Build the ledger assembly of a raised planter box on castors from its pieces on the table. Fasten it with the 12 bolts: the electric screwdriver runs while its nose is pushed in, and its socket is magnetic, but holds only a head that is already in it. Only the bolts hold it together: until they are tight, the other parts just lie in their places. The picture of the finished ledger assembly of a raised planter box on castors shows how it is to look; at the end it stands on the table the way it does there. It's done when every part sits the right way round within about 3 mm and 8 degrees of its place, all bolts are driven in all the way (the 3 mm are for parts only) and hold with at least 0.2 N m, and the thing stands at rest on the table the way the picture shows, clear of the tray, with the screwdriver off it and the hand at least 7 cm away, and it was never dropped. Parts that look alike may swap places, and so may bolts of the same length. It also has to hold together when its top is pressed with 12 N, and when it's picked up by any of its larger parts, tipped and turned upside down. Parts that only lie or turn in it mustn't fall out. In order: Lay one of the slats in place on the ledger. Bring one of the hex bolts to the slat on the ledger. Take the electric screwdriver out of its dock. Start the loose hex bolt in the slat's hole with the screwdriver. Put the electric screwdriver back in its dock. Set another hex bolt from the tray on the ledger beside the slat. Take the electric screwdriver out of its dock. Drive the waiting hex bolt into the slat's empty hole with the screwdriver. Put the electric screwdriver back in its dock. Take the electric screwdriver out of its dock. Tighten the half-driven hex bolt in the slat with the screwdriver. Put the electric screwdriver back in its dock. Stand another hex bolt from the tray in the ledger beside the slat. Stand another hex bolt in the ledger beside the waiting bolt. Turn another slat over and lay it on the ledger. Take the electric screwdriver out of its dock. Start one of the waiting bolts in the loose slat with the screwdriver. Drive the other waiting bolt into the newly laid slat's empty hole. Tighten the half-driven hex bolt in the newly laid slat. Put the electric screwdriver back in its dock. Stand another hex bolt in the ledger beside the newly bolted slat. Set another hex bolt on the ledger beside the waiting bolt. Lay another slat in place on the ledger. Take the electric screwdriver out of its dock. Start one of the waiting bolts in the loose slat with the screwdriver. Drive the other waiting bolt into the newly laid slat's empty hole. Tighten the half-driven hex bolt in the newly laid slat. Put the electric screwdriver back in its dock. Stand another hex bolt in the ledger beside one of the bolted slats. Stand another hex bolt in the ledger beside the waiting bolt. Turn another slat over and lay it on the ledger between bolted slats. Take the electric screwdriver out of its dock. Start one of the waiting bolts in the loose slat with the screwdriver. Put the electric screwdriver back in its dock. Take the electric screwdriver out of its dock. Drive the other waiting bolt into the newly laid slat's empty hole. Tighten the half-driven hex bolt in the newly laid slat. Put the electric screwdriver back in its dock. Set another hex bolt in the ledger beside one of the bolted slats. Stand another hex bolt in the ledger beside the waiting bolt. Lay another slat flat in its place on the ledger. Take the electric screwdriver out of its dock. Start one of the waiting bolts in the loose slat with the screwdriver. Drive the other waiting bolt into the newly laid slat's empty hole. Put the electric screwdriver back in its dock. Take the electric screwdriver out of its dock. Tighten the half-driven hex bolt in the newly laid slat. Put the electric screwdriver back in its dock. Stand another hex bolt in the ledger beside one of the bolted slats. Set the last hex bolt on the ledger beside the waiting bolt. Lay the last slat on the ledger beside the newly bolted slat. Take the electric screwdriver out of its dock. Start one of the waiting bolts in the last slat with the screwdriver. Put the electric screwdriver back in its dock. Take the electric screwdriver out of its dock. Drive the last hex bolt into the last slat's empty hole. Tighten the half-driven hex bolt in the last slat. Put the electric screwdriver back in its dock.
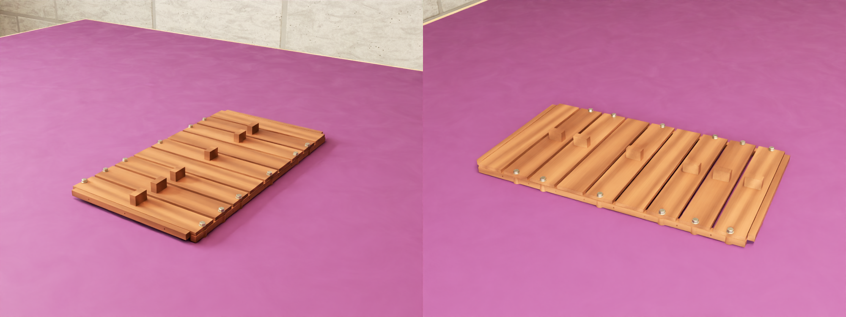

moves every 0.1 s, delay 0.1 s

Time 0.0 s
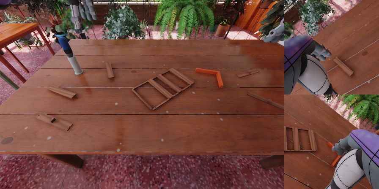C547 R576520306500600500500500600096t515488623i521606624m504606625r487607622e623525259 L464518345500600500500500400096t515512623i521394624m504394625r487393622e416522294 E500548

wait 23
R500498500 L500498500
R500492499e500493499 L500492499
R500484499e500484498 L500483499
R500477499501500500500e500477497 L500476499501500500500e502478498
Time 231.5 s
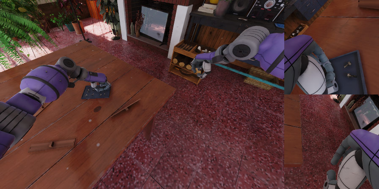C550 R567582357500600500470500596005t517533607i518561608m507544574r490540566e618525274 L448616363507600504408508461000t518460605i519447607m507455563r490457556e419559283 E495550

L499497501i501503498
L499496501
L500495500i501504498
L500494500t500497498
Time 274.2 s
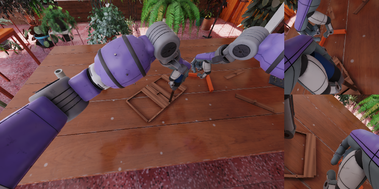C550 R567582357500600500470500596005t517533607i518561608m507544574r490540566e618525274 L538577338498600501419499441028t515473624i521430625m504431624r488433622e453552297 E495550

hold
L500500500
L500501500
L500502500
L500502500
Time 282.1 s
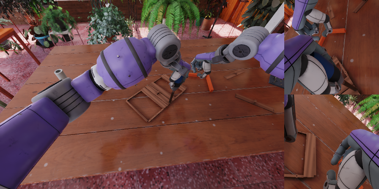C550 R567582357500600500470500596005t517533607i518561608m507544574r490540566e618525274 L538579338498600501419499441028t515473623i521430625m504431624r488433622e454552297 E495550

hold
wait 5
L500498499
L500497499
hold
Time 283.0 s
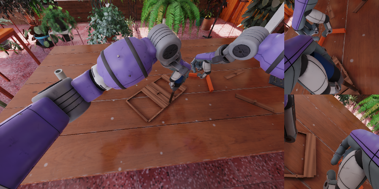C550 R567582357500600500470500596005t517533607i518561608m507544574r490540566e618525274 L538578338497600501419498441028t515473623i521430625m504431624r488433622e454552296 E495550

L501498500
hold
hold
L500500500
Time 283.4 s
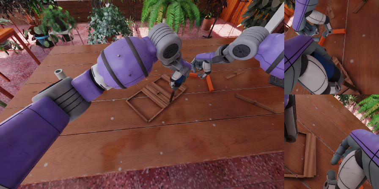C550 R567582357500600500470500596005t517533607i518561608m507544574r490540566e618525274 L539578338497600501419498441028t515473623i521430625m504431624r488433622e454552297 E495550

hold
L499501500
L499502500
L499502500
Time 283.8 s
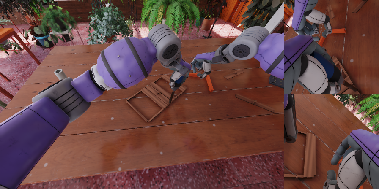C550 R567582357500600500470500596005t517533607i518561608m507544574r490540566e618525274 L538579338497600501419498441028t515473623i521430625m504431624r488433622e454552297 E495550

L500499500
hold
hold
hold
hold
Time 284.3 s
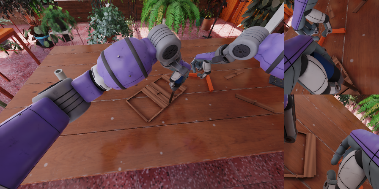C550 R567582357500600500470500596005t517533607i518561608m507544574r490540566e618525274 L538579338497600501419498441028t515473623i521430625m504431624r488433622e454552296 E495550

hold
Lt504473490
hold
L500501500
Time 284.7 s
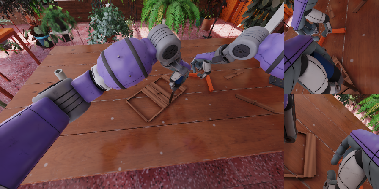C550 R567582357500600500470500596005t517533607i518561608m507544574r490540566e618525274 L538579338497600501419498441028t515473623i521430625m504431624r488433622e454552296 E495550

L500503500
L499504500
L499505500
hold
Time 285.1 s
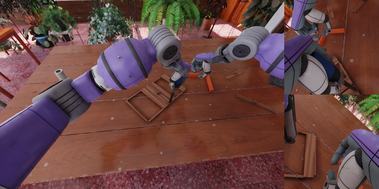C550 R567582357500600500470500596005t517533607i518561608m507544574r490540566e618525274 L539579338497600501419499441028t515473623i520430625m504431624r488433622e454553296 E495550

L500504500
L500505500
Lt503473490
hold
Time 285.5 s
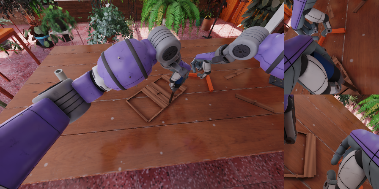C550 R567582357500600500470500596005t517533607i518561608m507544574r490540566e618525274 L539579338497600501419499441028t515473623i520431625m504431624r488433622e454553296 E495550

hold
L499504500
hold
hold
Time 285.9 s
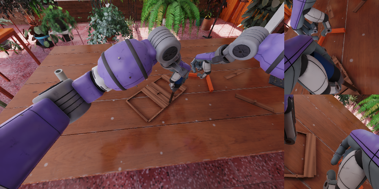C550 R567582357500600500470500596005t517533607i518561608m507544574r490540566e618525274 L539580338497600501419499441028t515473623i520431625m504431624r488433622e454553296 E495550

hold
Le507516493
hold
L500507500
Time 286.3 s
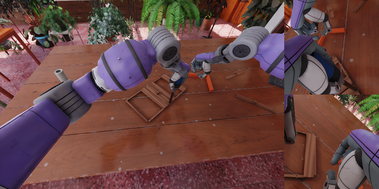C550 R567582357500600500470500596005t517533607i518561608m507544574r490540566e618525274 L538579338498600501419499441028t515473623i520431625m504431624r488433622e455555295 E495550

L500508500
L499508500
L499508500m501506498
L499509500
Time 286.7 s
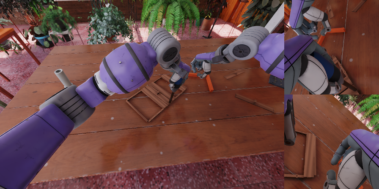C550 R567582357500600500470500596005t517533607i518561608m507544574r490540566e618525274 L539580338498600501419499441027t515473623i520431625m504431624r488433622e456557295 E495550

L499510500
hold
L499510500
L499511500
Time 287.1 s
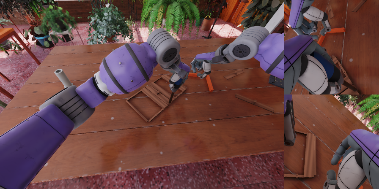C550 R567582357500600500470500596005t517533607i518561608m507544574r490540566e618525274 L539580338498600502419499441027t515473623i520431625m504431624r488433622e456557295 E495550

hold
Lt503472490i500516496m500505499
hold
hold
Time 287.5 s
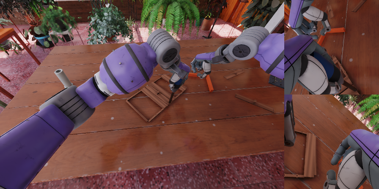C550 R567582357500600500470500596005t517533607i518561608m507544574r490540566e618525274 L539581338498600502419499441027t515473623i521431625m504432624r488433622e456557295 E495550

hold
L499511501
hold
L499511500
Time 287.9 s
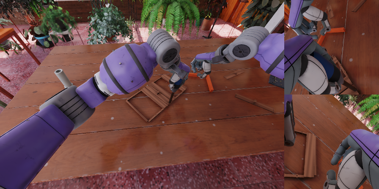C550 R567582357500600500470500596005t517533607i518561608m507544574r490540566e618525274 L539581338498600502419499441027t515474623i521431625m504432624r488433622e456557295 E495550

hold
hold
hold
hold
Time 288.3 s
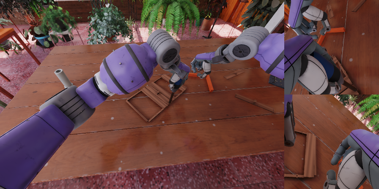C550 R567582357500600500470500596005t517533607i518561608m507544574r490540566e618525274 L539581338498600502419499441027t515474623i521431625m504432624r488433622e456557295 E495550

L499511500
Lt494473490
Lt495480492i500512496m501509498r500503500
L500503500t499490497i500509498m500507499r500507500
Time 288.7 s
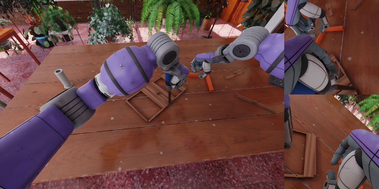C550 R567582357500600500470500596005t517533607i518561608m507544574r490540566e618525274 L538583338497600501419498441000t519453617i521443622m504436623r488433622e456558294 E495550

L500500500t500491497i500510497m500506499
L500499500t500490496i499512496m500504500r500506500
Lt500488495i499514496m500504500r500505500
Li499514495
